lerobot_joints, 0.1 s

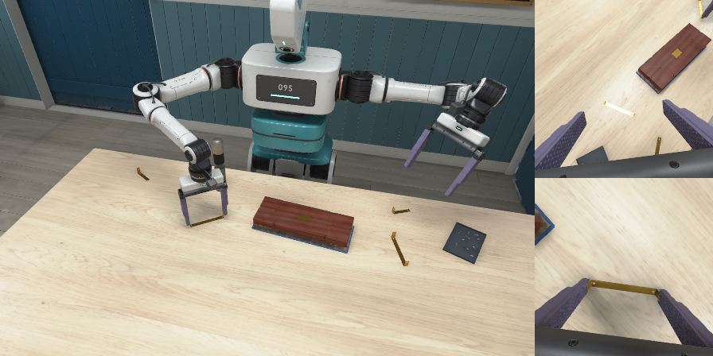R joints 90 42 -101 100 -92 79 22, 467 -191 29, 1 1 -100, 59 -80 0, 116. L joints 96 90 -68 94 -68 98 -30, 407 460 272, 29 -35 -89, -66 -74 8, 128. Torso joints 286. Base. Camera 1334 226 938, -76 -18 -62, -24 97 0
{"right_j1.pos": 89.9, "right_j2.pos": 41.7, "right_j3.pos": -101.1, "right_j4.pos": 100.0, "right_j5.pos": -92.3, "right_j6.pos": 78.9, "right_j7.pos": 22.0, "right_grip.pos": 91, "left_j1.pos": 96.4, "left_j2.pos": 90.1, "left_j3.pos": -68.0, "left_j4.pos": 93.8, "left_j5.pos": -68.3, "left_j6.pos": 98.0, "left_j7.pos": -30.3, "left_grip.pos": 100, "t1.pos": 285.6, "forward.pos": 0.0, "left.pos": 0.0, "turn_left.pos": 0.0}

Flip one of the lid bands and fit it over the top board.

{"right_j1.pos": 90.7, "right_j2.pos": 41.9, "right_j3.pos": -100.5, "right_j4.pos": 100.3, "right_j5.pos": -91.5, "right_j6.pos": 79.9, "right_j7.pos": 21.9, "right_grip.pos": 83, "left_j1.pos": 96.0, "left_j2.pos": 90.2, "left_j3.pos": -67.7, "left_j4.pos": 95.2, "left_j5.pos": -65.6, "left_j6.pos": 97.0, "left_j7.pos": -26.6, "left_grip.pos": 100, "t1.pos": 285.7, "forward.pos": 0.0, "left.pos": 0.0, "turn_left.pos": 0.0}
